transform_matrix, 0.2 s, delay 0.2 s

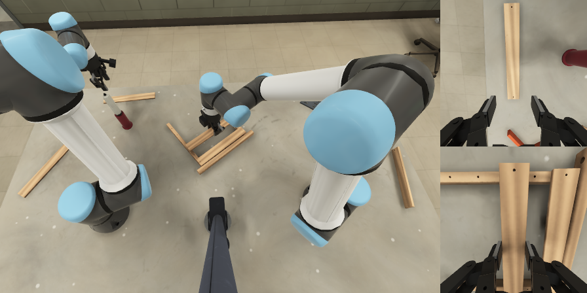R 387 3 60, 0 1 -100, -81 -59 -1, 37. L 620 485 130, 1 -1 -100, -100 -6 -1, 59. Camera -97 -3 844, 45 -2 -89, -5 -100 0
right matrix: 0.590 -0.808 0.001 0.387 -0.808 -0.590 0.008 0.003 -0.006 -0.005 -1.000 0.060; gripper: 0.037
left matrix: 0.061 -0.998 0.014 0.620 -0.998 -0.061 -0.008 0.485 0.009 -0.014 -1.000 0.130; gripper: 0.059

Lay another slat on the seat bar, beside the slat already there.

right matrix: 0.590 -0.808 0.000 0.387 -0.808 -0.590 0.008 0.003 -0.006 -0.005 -1.000 0.060; gripper: 0.027
left matrix: 0.076 -0.997 -0.002 0.626 -0.997 -0.076 0.000 0.492 -0.001 0.002 -1.000 0.105
